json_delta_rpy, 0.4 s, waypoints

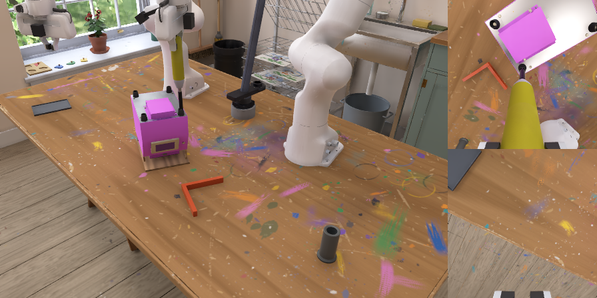R 573 -361 328, 0 1 -100, -50 87 1, 12. L 401 114 408, -1 1 -100, -83 -57 0, 33. Camera 1031 974 735, -58 -61 -54, -73 69 0

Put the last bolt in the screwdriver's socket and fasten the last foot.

{"right": {"position": {"x": 0.1, "y": 0.1, "z": 0.2}}, "left": {"position": {"x": 0.8, "y": 0.7, "z": -4.0}, "grip": 0.00}}
